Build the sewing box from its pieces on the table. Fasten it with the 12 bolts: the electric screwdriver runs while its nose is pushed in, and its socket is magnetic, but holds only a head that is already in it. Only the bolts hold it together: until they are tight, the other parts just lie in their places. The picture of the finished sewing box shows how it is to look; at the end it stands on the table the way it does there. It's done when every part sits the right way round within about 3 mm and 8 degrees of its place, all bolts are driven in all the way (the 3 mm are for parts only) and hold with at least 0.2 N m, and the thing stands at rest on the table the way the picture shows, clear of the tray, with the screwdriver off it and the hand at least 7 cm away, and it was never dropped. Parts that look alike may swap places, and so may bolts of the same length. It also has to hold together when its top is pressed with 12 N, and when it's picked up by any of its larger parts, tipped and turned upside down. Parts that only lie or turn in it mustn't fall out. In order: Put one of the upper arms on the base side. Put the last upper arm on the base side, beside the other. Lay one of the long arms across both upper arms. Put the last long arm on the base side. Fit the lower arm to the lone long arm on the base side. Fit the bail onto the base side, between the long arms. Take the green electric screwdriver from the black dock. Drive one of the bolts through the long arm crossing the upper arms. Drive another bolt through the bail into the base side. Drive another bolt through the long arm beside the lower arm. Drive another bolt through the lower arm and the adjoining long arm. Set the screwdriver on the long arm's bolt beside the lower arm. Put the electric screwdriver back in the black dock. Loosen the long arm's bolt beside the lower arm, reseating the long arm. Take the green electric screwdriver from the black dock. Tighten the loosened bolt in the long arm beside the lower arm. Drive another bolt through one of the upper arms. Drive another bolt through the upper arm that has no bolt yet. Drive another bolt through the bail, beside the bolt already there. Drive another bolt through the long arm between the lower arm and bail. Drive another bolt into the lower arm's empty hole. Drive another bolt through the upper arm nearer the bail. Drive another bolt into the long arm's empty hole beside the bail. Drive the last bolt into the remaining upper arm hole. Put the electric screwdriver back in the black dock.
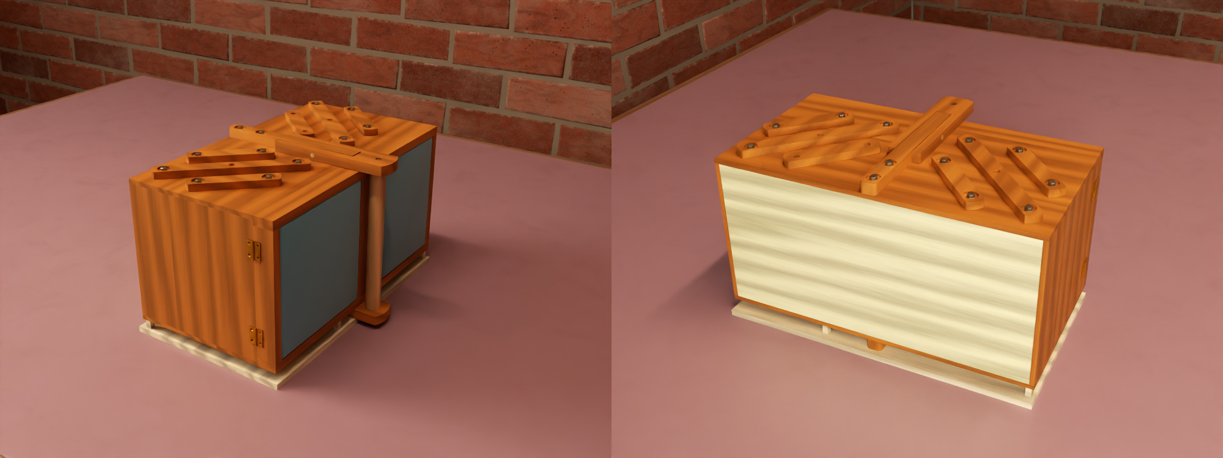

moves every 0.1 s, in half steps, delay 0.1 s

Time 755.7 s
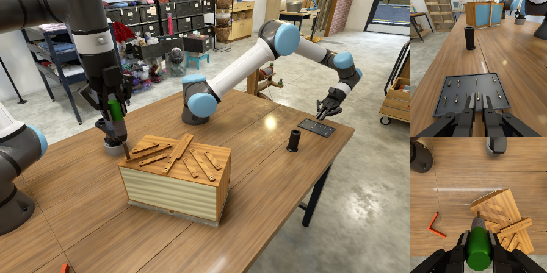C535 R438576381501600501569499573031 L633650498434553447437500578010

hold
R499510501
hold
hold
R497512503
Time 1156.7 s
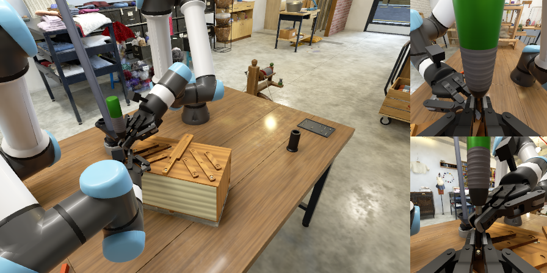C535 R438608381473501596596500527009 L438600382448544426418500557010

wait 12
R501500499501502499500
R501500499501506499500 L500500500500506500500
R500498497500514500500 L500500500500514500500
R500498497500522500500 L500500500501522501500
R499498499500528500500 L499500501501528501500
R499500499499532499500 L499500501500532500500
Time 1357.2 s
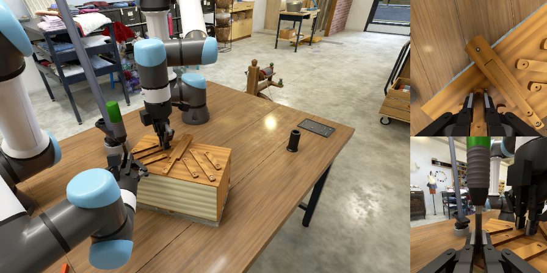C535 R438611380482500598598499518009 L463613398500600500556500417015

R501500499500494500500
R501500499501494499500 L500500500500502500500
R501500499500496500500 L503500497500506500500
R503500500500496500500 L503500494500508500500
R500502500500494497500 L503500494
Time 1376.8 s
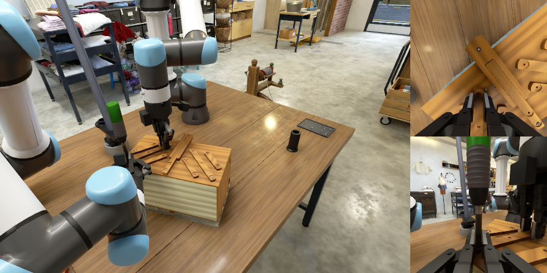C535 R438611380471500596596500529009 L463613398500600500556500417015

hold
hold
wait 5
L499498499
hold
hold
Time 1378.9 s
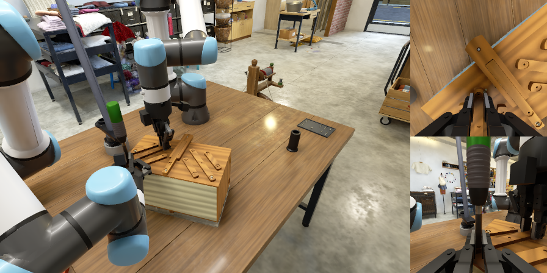C535 R438611380471500596596500529009 L463613398500600500556500417015

hold
hold
hold
hold
hold
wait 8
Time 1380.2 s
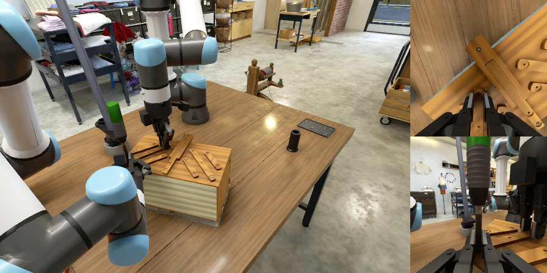C535 R438611380471500596596500529009 L463613398500600500556500417015

hold
hold
hold
hold
hold
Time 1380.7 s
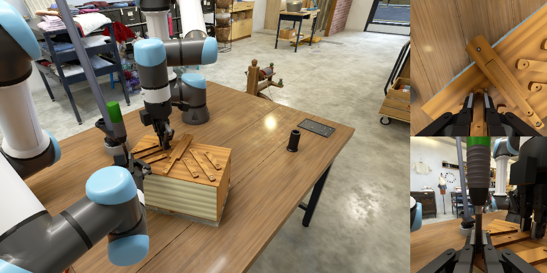C535 R438611380471500596596500529009 L463613398500600500556500417015

hold
hold
L500494500
hold
L499492499
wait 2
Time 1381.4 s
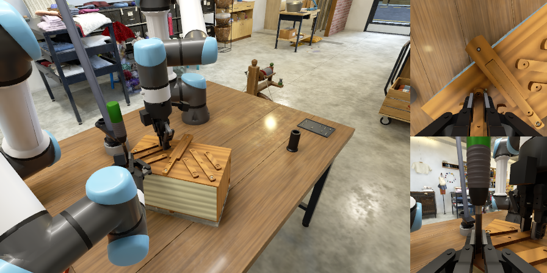C535 R438611380471500596596500529009 L463613398500600500556500417015

hold
hold
hold
hold
hold
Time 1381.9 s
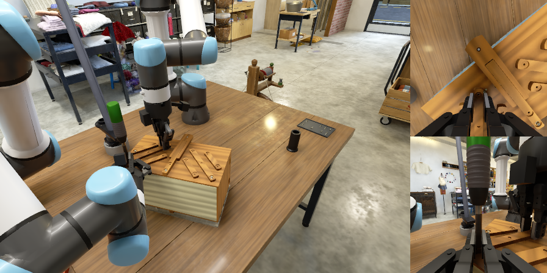C535 R438611380471500596596500529009 L463613398500600500556500417015

hold
hold
hold
hold
hold
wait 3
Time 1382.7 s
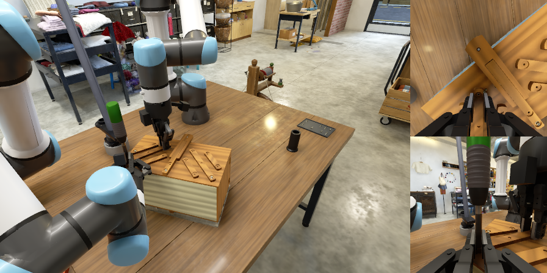C535 R438611380471500596596500529009 L463613397500600500556500417015

hold
hold
hold
hold
hold
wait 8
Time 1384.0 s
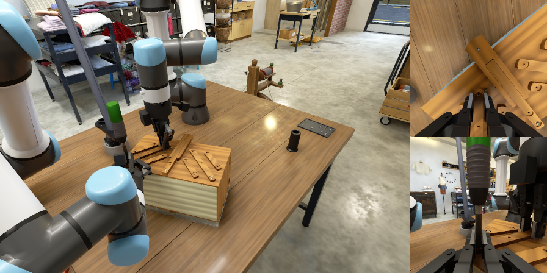C535 R438611380471500596596500529009 L463613397500600500556500417015

L500492500
hold
hold
L500490500
hold
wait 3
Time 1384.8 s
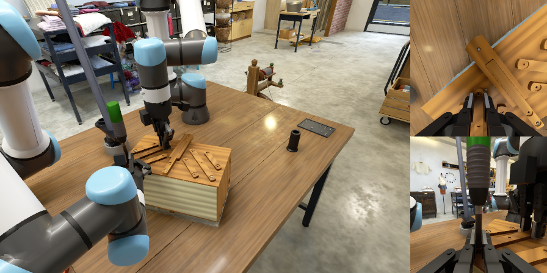C535 R438611380471500596596500529009 L463613397500600500556500417015

hold
hold
L499490501
hold
hold
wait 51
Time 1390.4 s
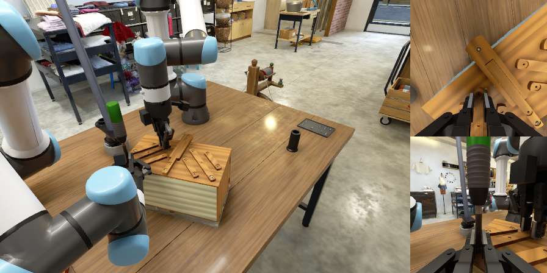C535 R438611380471500596596500529009 L463612398500600500556500417015

hold
hold
hold
hold
hold
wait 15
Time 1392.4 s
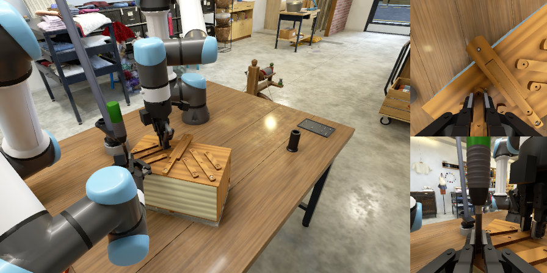C535 R438611380471500596596500529009 L463612398500600500556500417015

hold
hold
hold
hold
hold
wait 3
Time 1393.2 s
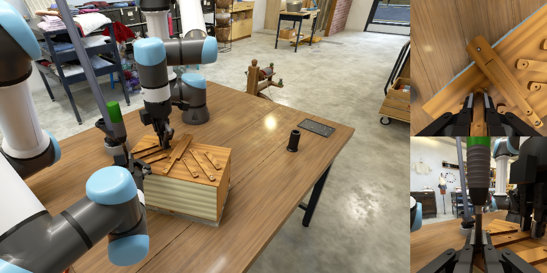C535 R438611380471500596596500529009 L463612398500600500556500417015

hold
hold
hold
hold
hold
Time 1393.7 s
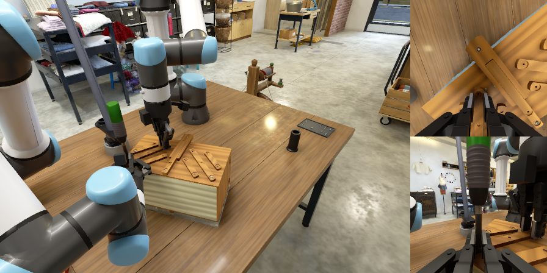C535 R438611380471500596596500529009 L463612398500600500556500417015

hold
hold
hold
hold
hold
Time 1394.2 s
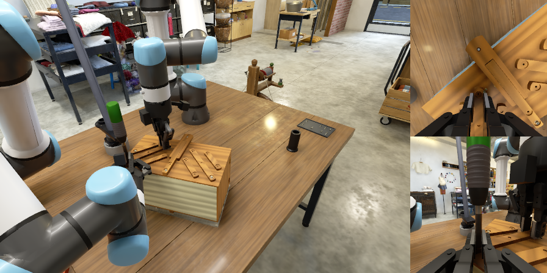C535 R438611380471500596596499529009 L463612398500600500556500417015

hold
hold
hold
hold
L501492499500502500500
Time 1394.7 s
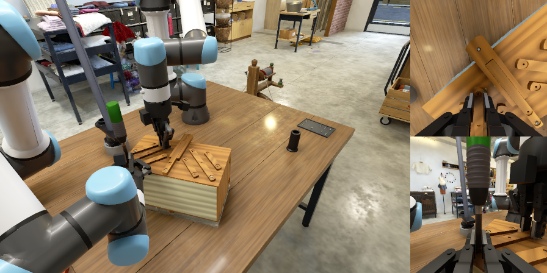C535 R438611380471500596596500529009 L463612398500600500556500417015

hold
L500492497
L502494496500504500500
hold
L502496496499504499500
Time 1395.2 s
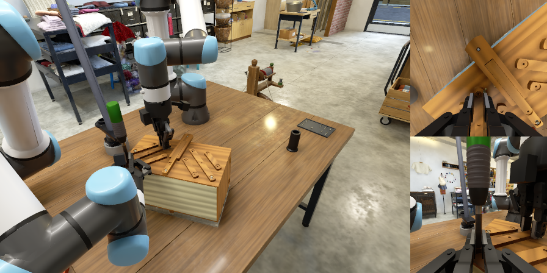C535 R438611380471500596596500529009 L463612397500600501555501416015

L502496496499504499500
hold
hold
hold
hold
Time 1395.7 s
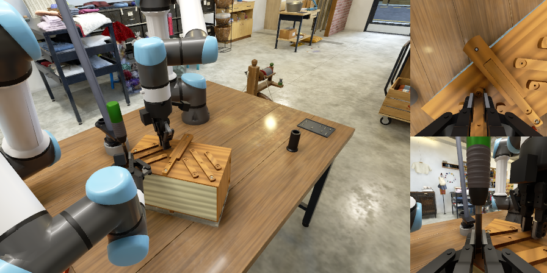C535 R438611380471500596596500529009 L463612397500600500554500416015

hold
hold
hold
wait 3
L500496500500500500500
hold
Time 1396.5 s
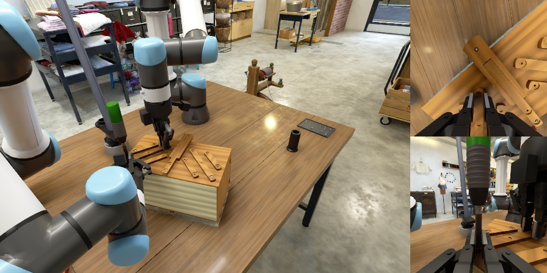C535 R438611380471500596596500529009 L463612397500600500554500416015

L499496501500498500500
hold
L497496503500496500500
hold
L496494504500496500500
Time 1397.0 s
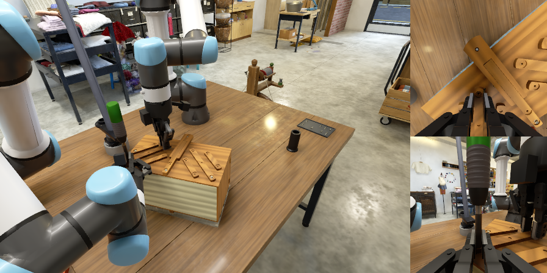C535 R438611380471500596596500529009 L463612397500600500555500417015

hold
hold
L497494503501498501500
hold
hold
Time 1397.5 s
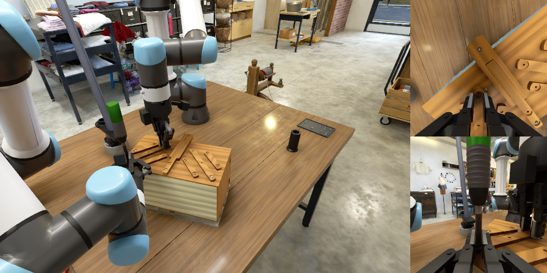C535 R438611380471500596596500529009 L463612398500600500557499418015

hold
hold
hold
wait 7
L500494500501500499500
L500494500501502499500
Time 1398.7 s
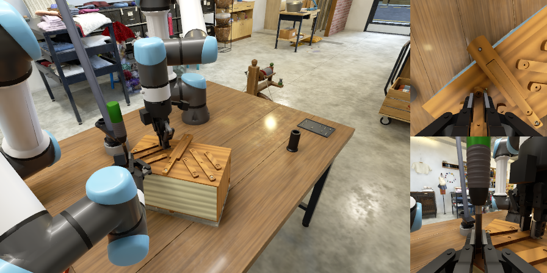C535 R438611380471500596596500529009 L463612398500600500557500418015

L501494499
L501496499500504500500
L503494497
L503494497500504500500
L504496496500506500500
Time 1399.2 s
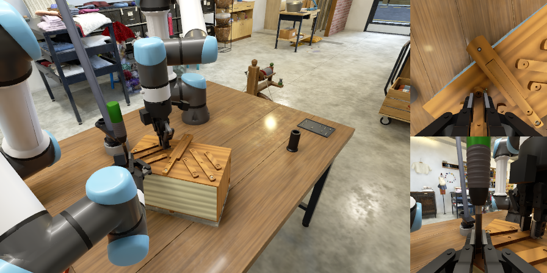C535 R438611380471500596596500529009 L463612398500600500556500417015

L504496496
L503496497499504499500
hold
hold
hold
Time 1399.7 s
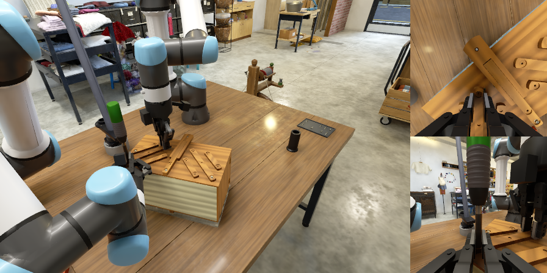C535 R438611380472500596596500528009 L463612397500600500554500416015

L500494497
hold
hold
L501496499
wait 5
L500498497
hold
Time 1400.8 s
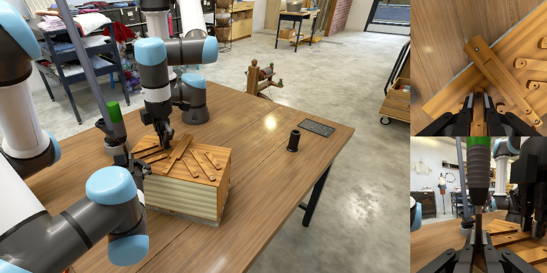C535 R438611380472500596596500528009 L463612397500600500554500416015

L501500499
L500502500
hold
hold
L501504499
